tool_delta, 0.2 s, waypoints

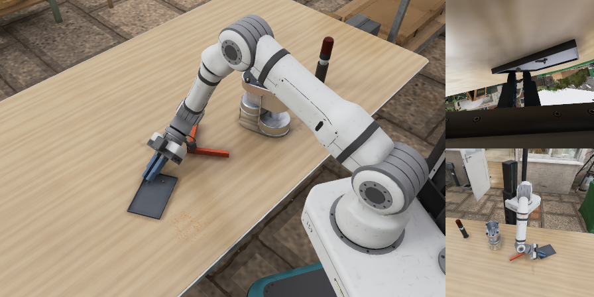R -206 896 709, -53 50 -69, 73 -16 -67, 9. Base. Camera 1679, 1 74 67, 100 -1 0

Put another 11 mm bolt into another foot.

R504500502500500500501 B500500500
